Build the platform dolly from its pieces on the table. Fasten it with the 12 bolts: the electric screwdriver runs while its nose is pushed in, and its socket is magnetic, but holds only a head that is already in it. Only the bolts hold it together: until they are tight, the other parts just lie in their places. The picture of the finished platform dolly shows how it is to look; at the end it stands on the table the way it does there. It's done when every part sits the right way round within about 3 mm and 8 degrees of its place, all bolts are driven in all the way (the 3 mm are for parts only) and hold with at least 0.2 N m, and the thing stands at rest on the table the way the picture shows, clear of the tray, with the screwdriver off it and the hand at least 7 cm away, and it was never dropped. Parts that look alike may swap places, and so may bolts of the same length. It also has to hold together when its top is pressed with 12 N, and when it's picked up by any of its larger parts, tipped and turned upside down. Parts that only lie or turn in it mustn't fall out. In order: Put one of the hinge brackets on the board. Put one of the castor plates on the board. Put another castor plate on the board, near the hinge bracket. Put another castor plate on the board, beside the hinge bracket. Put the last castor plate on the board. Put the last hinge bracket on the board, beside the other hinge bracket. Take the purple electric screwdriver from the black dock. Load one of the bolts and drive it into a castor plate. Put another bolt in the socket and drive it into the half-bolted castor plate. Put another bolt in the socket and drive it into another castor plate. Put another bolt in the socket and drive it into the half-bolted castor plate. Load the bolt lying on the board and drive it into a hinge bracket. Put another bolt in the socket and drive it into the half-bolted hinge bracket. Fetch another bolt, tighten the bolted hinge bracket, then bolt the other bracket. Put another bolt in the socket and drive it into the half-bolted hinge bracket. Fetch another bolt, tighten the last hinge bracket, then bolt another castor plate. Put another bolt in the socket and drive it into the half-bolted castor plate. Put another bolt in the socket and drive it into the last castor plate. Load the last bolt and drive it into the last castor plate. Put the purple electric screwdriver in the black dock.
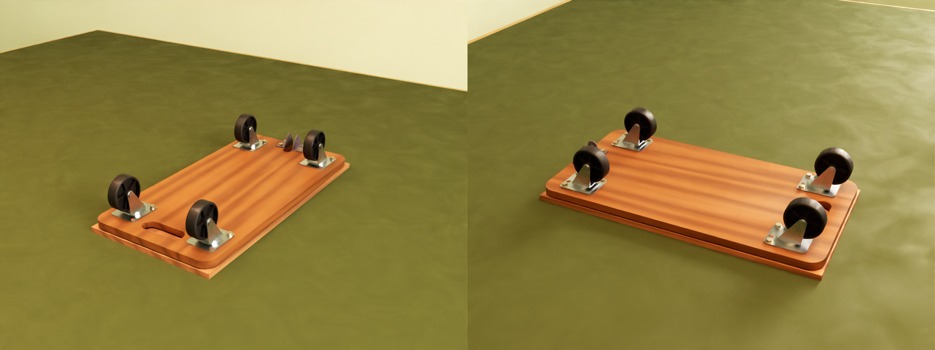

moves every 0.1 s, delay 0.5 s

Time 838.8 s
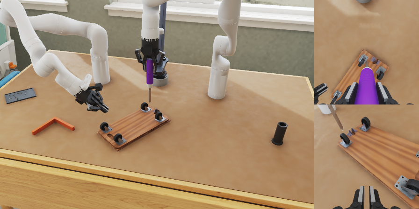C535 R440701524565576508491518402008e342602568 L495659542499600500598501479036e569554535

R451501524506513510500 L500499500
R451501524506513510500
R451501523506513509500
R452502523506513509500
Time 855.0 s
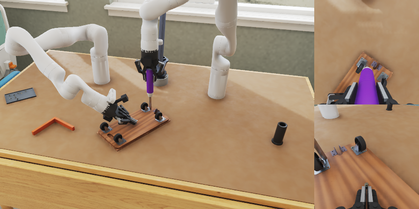C535 R475711512577564510513499401002e354626541 L494671542500600500598500479036e564557531

R494487500 L502474485499500506500
R491484499 L504481477499500510500e535489516
R491486498e492496509 L505490470498500514500e539488522
R492490498 L506497465498500516500
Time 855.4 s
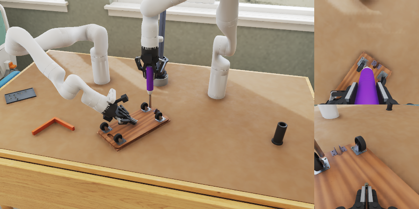C535 R475711512577564510513499401002e354626541 L495666542499600500598501479036e567556532

L505500463498500517500
L506503463498500517500
R502502500 L505505468498500515500
R503504501 L503506475499500512500
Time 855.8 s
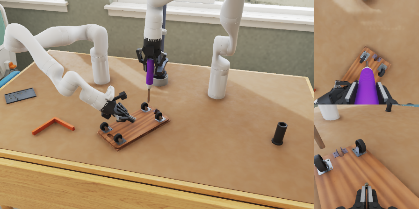C535 R473707512576564510513499401002e353623543 L495656537490600499597509478036e577552538

R503503501 L500506485499500508500
L499505493
L498502498
R500500500
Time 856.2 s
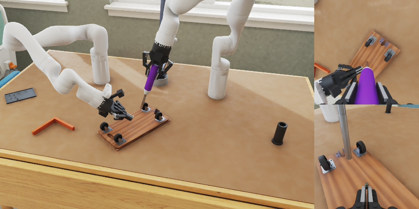C535 R471704511576564510513499401002e351623545 L498656522467594496592531477036e594551541

hold
hold
hold
hold
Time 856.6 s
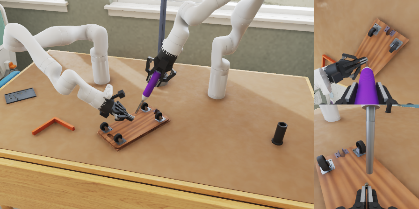C535 R472705511576564510513499401002e351623544 L498659514455589495588542477036e602554537

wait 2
L500499500500500501500
hold
L500500500
L499502501
L498504502
L496506503
L495507503
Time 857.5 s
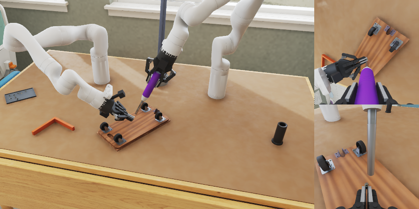C535 R472705511576564510513499401002e351623544 L498659514455589495588542477036e602554536

L496507502
L498505501
L499502500
L499502501
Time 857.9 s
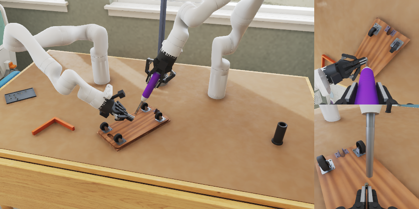C535 R472705511576564510513499401002e351623544 L498660515455589495587543477036e601554536

L498503500
L498504500
L497505499
R502497500 L496506500
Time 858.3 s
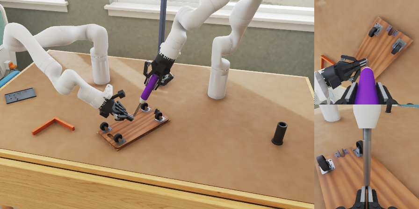C535 R472705511576564510513499401002e351623544 L496663515455589495587543477036e598555535

L497504500
L498501500
L501497499
L502496500
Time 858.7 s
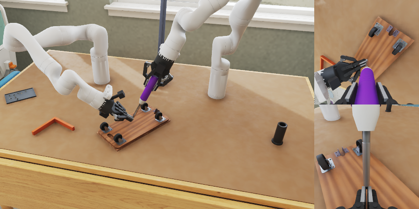C535 R472706511576564510513500401002e351623544 L495664515455589495587543477036e597555534

hold
hold
L499500500
hold
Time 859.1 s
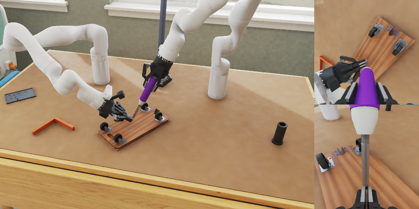C535 R471706511575565510513500401002e352623544 L495665515456590495588542477036e596555533

hold
hold
hold
hold
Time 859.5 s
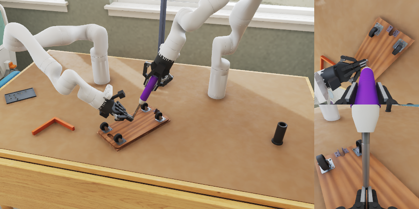C535 R472706511576565510513500401002e352623544 L495664515455589495587543477036e597555534

hold
hold
R501499500500500499514
R501499500500500499506 L500500500
L500499500
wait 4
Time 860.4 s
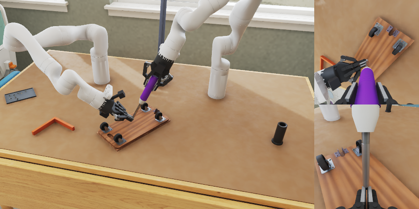C535 R472705511576564510513499401011e351623544 L495664515455589495588542477036e597555534

hold
R499500500 L500498500
R497498500 L501497500
R493495500 L502495501500500500500
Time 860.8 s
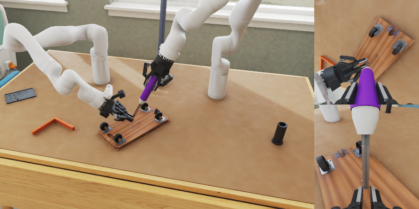C535 R472705511576564510513499401012e351623544 L495664515455589495587543477036e597555534

R487490500501501501500 L502493505501500498500e498495509
R482488502504503502497 L501490512501500495500
R478487505508507503500 L498488523501500491500
R476489509511510504500 L495487532501500487500
R475491510513512505506 L493488539501500484500
R476493511514513506500 L492489540501500484500
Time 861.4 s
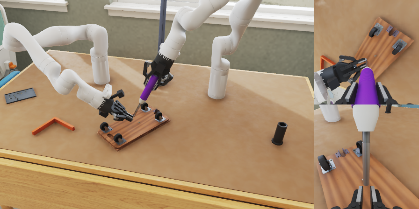C535 R471704511576564510513499401012e350623545 L496663515455589495587543477036e598555535

R475492513515514507500 L491492540502500484500
R473491515516516507500 L492495538502500484500
R471492515516518507500 L493503531502500487500
R471493515516518507500 L495512521501500491500
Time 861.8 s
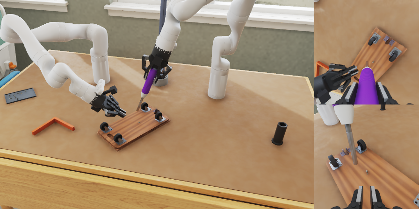C535 R462699513575566509503510401012e347615552 L495659524467594497592532478036e591551541

R471494514516518508500 L498520511
R471494514516518508500 L499522505
R471495514515518507500 L500518501
R470496515515519507500 L500512500
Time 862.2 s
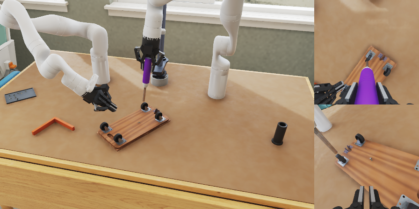C535 R449695519569572508477533409008e347598564 L491655543493600500597507478036e569552541

R471497515515519507500 L500506500500500500500
R471496514514519507500
R471497515513520507500 L500499500
R471498515513520507500
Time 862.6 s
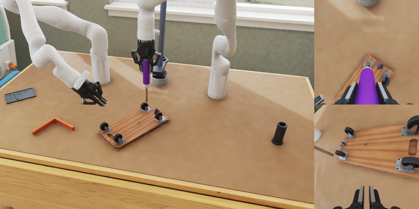C535 R439693525564576507453547425008e350587572 L490663547499600500598501478036e563554538

R471499515513520507500
R470498514513521507500
R470499515512521507500
R471499515512521507500
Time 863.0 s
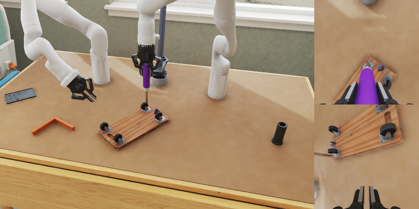C535 R426691531558581507430554453008e355576581 L490667547499600500598501478036e562555537

R471499515512521507500
R471499515511521507500
R471500515510522507500
R471500515510522507500e511491510
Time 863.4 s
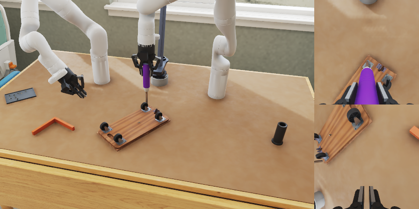C535 R414690538552585506415552488008e361567588 L490667547499600500598501478036e562555537

R471501515510522506500
R471501515509522506500
R471501516509522507500
R471502516509523507500
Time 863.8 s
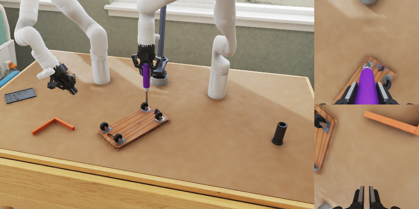C535 R401690544545589505413543524008e368561593 L490667547499600500598502478036e562555537

R471502515508523507500
R470502514507523507500
R470502514507523506500
R470503515507523506500
